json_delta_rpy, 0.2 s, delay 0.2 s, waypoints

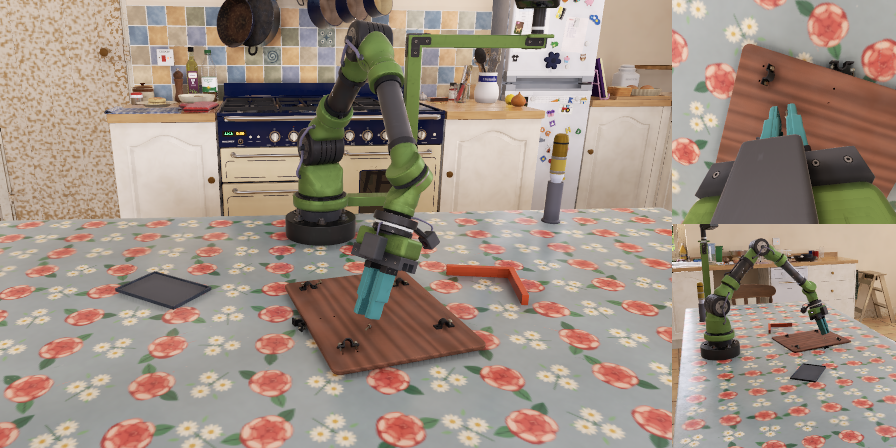R 497 42 46, 27 -31 -91, -76 -65 0, 12. Camera 1259 -83 433, -95 9 -31, 9 100 1

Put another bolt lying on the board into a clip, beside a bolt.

{"arm": {"position": {"x": 0.7, "y": -1.8, "z": -2.2}, "rotation": {"roll": -0.4, "pitch": -0.1, "yaw": 0.6}}}
